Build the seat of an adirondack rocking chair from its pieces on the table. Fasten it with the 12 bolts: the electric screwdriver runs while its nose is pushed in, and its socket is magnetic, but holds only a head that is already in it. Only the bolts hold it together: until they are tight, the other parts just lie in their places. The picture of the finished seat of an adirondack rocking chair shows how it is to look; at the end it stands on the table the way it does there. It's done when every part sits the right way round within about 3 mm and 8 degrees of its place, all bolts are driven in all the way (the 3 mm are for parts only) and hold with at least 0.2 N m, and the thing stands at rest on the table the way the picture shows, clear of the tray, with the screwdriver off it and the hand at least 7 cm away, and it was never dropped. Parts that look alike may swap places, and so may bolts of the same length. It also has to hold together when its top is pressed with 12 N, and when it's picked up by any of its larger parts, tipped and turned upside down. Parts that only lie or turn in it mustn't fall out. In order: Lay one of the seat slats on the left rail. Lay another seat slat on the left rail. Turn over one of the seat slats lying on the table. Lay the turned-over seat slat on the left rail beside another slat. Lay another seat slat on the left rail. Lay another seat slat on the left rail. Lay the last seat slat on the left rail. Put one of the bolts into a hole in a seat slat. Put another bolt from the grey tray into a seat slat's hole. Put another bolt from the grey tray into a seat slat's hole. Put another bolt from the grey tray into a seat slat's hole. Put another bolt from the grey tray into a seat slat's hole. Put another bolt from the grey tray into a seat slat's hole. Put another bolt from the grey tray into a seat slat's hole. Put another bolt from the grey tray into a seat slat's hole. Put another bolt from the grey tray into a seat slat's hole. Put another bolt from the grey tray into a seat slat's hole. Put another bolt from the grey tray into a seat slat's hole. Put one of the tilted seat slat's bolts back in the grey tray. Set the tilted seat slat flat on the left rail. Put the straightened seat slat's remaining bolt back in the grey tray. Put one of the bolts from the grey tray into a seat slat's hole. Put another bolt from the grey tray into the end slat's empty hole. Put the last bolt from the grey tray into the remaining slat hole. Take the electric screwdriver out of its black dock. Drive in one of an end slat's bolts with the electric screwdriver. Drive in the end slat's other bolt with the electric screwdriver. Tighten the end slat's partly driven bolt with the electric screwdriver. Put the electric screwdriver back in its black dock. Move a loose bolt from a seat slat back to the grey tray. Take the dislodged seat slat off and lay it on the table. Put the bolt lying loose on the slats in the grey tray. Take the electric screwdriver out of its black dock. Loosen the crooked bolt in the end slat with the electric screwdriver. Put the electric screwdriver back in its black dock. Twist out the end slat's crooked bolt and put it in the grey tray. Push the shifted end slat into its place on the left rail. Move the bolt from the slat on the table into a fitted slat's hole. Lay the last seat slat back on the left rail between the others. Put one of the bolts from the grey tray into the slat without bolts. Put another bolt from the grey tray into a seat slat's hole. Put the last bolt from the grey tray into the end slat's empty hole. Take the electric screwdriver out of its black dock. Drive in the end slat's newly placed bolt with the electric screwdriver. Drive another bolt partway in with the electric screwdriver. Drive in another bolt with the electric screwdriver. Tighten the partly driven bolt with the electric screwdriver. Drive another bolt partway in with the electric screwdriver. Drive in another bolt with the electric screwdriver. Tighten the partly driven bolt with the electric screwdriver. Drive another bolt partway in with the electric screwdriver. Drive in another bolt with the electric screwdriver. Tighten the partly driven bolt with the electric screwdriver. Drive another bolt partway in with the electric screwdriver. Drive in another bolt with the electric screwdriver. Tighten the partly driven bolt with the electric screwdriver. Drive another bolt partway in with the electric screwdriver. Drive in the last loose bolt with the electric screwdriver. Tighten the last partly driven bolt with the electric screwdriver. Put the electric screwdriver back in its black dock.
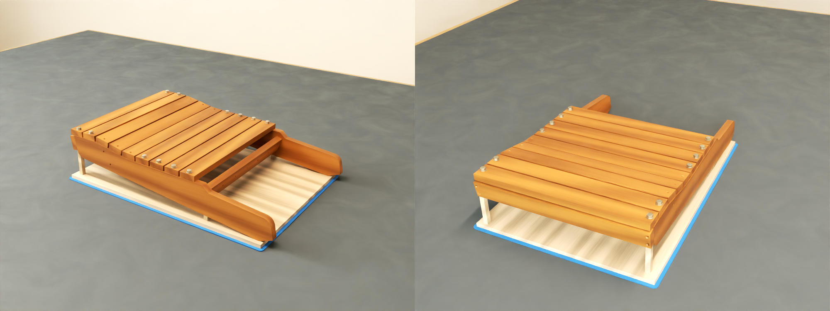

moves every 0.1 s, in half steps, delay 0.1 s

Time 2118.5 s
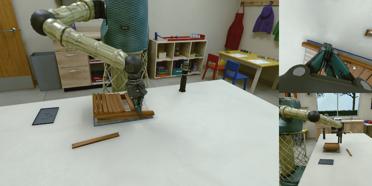C526 R500611436511599504404511475000e386517473

hold
hold
hold
hold
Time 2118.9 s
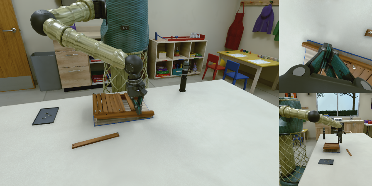C526 R500611436511599504404511475000e386517473

hold
R478534493498498502500
R478534493500498498500
R478534493500498496500
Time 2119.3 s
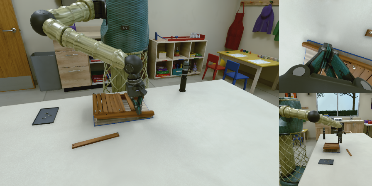C526 R499611436512599504404513475000e386517473

R478534493
R478534493498498502500
hold
hold
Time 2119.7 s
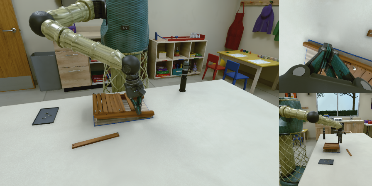C526 R499611436516599505405517475000e383518474

hold
hold
hold
hold
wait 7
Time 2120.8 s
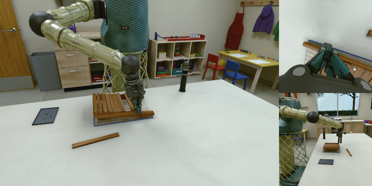C526 R499611436516599505405517475000e383518474

hold
hold
hold
hold
hold
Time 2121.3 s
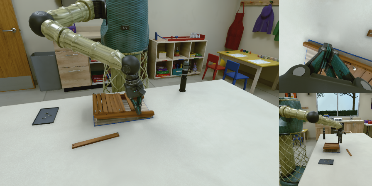C526 R499611436516599505405517475000e383518474

hold
hold
hold
hold
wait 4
